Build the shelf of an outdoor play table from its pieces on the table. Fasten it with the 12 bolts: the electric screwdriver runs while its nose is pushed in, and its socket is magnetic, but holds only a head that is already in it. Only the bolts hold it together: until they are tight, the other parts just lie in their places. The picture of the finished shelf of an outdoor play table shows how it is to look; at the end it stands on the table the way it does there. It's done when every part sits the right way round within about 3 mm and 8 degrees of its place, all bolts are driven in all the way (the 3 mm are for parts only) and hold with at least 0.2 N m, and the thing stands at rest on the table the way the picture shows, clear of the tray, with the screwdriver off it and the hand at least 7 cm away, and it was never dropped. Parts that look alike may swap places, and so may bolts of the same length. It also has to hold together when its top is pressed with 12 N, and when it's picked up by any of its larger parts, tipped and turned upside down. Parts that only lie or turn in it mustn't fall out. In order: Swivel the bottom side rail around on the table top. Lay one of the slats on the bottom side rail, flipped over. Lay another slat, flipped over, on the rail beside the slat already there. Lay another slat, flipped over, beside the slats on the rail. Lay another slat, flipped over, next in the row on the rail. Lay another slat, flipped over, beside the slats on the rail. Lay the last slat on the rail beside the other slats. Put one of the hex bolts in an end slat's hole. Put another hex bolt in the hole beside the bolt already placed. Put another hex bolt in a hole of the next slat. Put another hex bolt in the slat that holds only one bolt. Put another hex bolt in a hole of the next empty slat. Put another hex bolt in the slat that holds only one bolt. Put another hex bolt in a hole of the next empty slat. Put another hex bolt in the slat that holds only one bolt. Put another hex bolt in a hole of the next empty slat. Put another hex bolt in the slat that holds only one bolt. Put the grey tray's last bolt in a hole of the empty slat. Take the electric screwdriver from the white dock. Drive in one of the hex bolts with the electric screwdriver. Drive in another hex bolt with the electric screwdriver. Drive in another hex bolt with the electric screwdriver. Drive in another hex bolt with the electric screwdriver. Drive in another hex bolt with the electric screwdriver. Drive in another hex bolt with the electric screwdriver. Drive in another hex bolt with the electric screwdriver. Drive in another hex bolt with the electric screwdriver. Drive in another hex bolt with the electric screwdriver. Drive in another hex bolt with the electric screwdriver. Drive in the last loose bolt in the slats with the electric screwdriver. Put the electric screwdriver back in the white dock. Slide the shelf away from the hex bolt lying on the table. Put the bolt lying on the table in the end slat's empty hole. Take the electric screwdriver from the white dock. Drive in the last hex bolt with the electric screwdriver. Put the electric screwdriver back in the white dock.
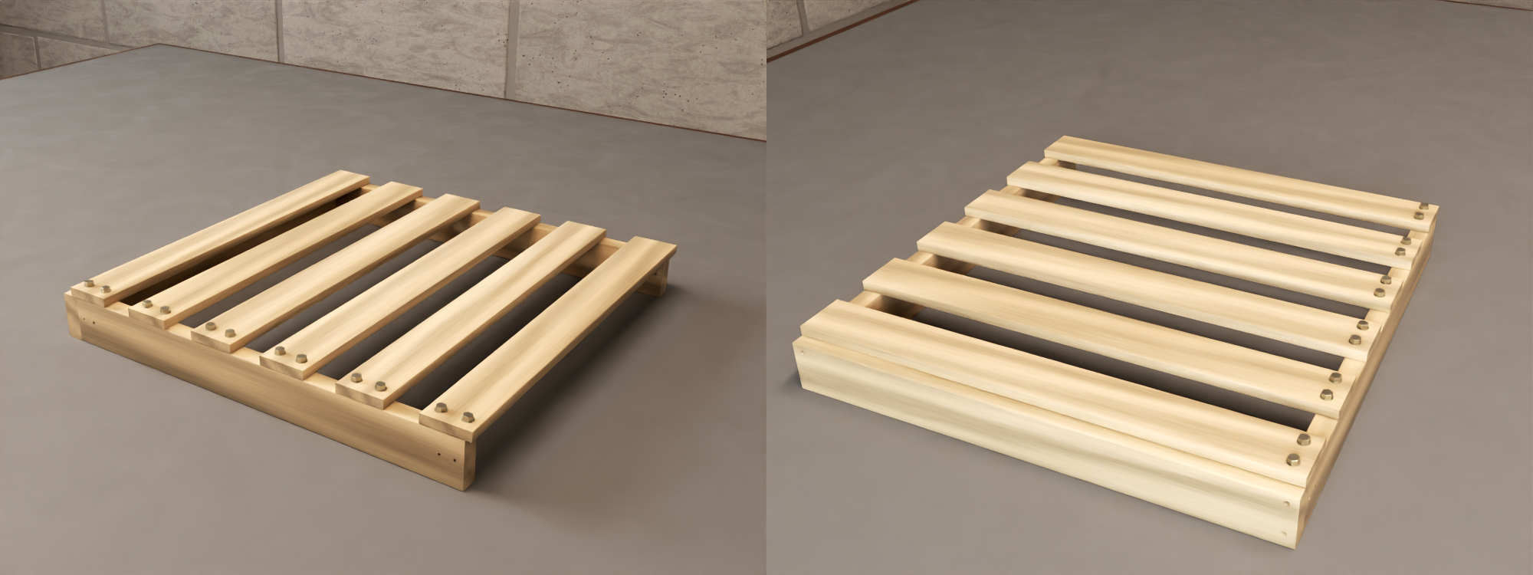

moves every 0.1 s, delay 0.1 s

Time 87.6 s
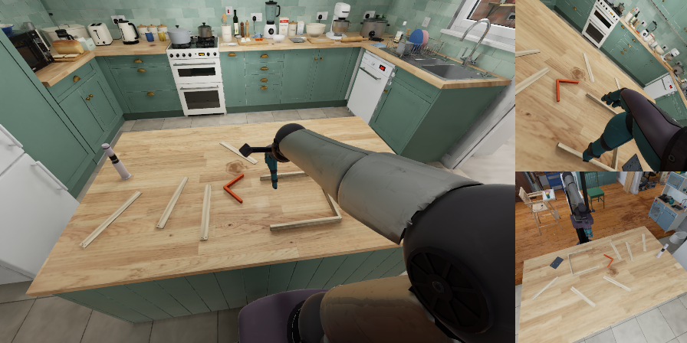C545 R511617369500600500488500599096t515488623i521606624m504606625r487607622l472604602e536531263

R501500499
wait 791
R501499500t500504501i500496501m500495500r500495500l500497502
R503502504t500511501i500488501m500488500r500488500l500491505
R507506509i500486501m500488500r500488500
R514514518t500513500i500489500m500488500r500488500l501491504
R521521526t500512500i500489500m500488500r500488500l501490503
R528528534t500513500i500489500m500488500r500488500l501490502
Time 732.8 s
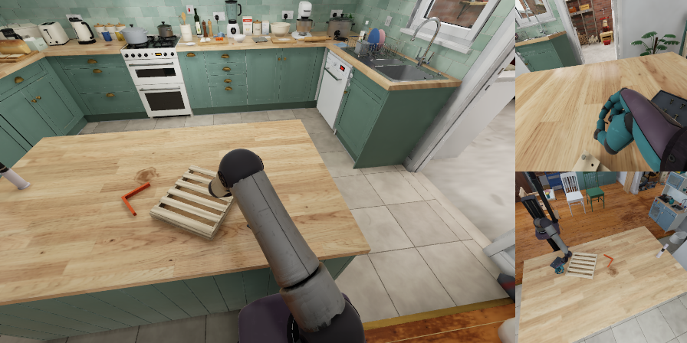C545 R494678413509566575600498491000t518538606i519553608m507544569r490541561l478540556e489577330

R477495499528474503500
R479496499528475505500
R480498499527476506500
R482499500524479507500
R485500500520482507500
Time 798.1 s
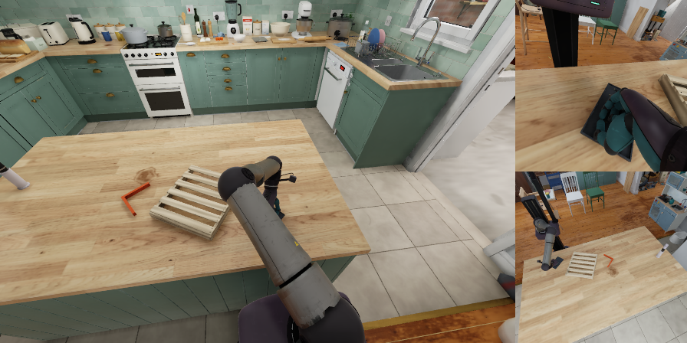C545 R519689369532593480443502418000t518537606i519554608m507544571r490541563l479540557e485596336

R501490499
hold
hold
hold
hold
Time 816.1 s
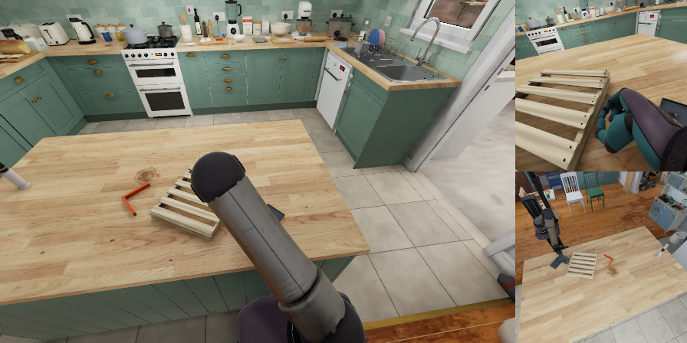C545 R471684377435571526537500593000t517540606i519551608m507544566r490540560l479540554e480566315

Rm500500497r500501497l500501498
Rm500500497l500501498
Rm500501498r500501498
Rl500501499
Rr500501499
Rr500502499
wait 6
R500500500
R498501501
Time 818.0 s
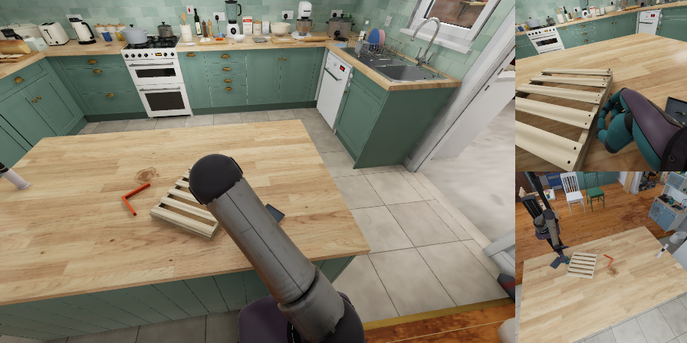C545 R468686378435571526537500593000t517540606i519551608m507545563r490543556l478542551e479568315

R492500503
R490499503t501506498
R490499503t501505498r499500500
R490499503t501505498
R490499503
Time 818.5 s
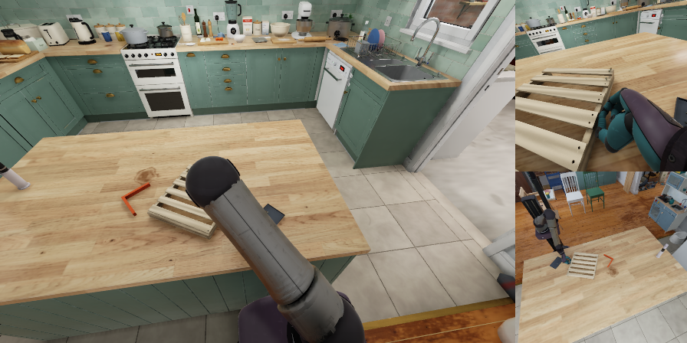C545 R464686379435571526537500593000t517542605i520549606m507545563r490543556l478542551e477568314

R490499504
R490499504
R491499503e493503495
R493498502
R495496501
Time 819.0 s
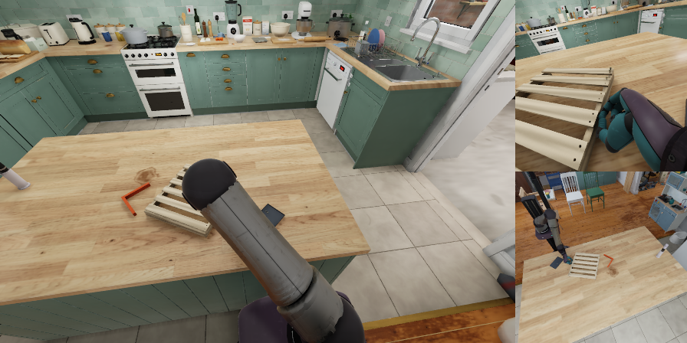C545 R459686381435571526537500593000t516542605i520548606m507545563r490543556l478542551e475569312

R501493500
R507490498
R512488496i500498499
R514487495t502504499r500500501
R513488494m500500501
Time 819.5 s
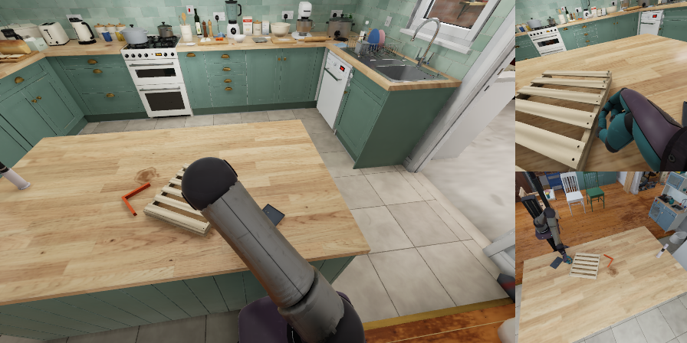C545 R461682380435571526537500593000t516542605i520549606m507545563r489543556l478542551e478565311

R510491495l500500501
R507495497r500499501
R504497499m500499501l500499501
hold
hold
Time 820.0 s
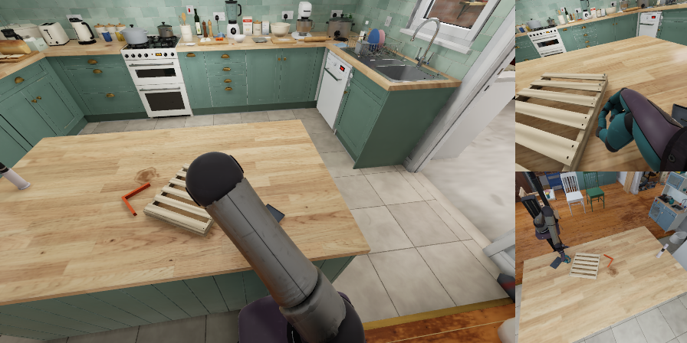C545 R464680379435571526537500593000t516543605i520549606m507544564r489542557l478541552e480563311

Rm500500501r500500501
hold
hold
hold
hold
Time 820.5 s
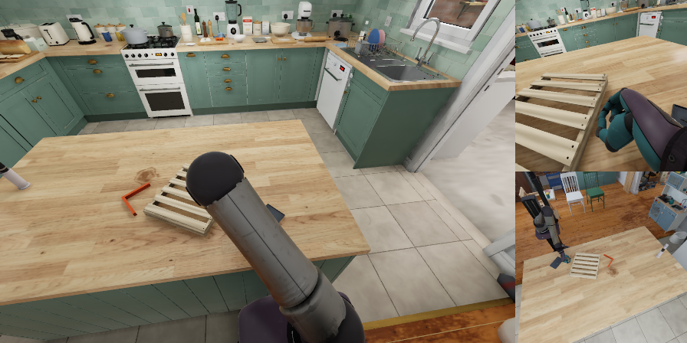C545 R464680379435571526537500593000t516543605i520549606m507544565r489542558l478541552e480563311

hold
hold
hold
hold
hold
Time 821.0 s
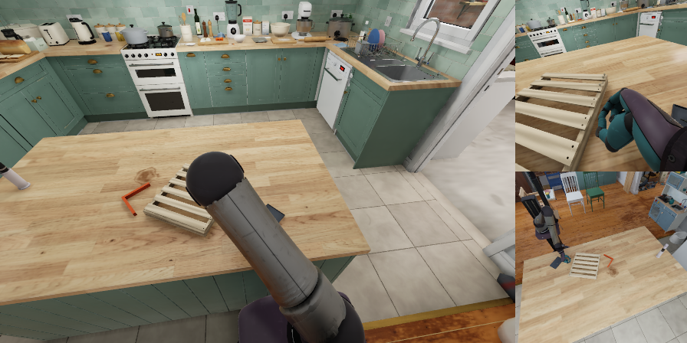C545 R464680379435571526537500593000t516543605i520549606m507544565r489542558l478541552e480563311

hold
hold
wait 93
R501499499500501500500t501502499i500499499m500500501l501500501
R502498500500503499500t501498500i499503500m500499504r501499503l501499503
R504498502499508498500t501494501i499508501m500500506r500499505l500499505
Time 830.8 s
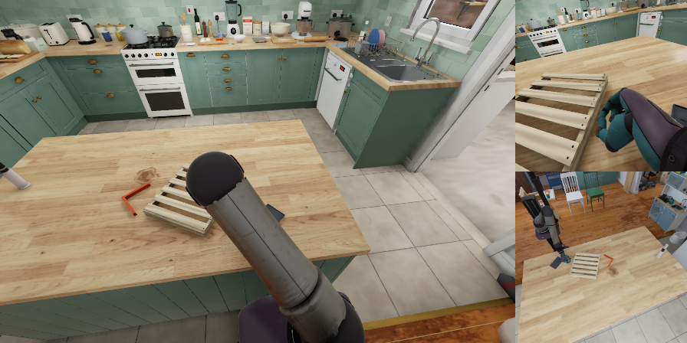C545 R464680379435571527538500592000t516542605i520549607m507544566r489542558l479541553e479563310

R506498505498514495500t501493501i498509501m500500503r500499506l500499505
R508500508497520493500i499507501m499500505r500499505l500499504
R511502510496526491500e457518452
R512505510495529491500m500500502
R510505509494528492500m500500501l500500501
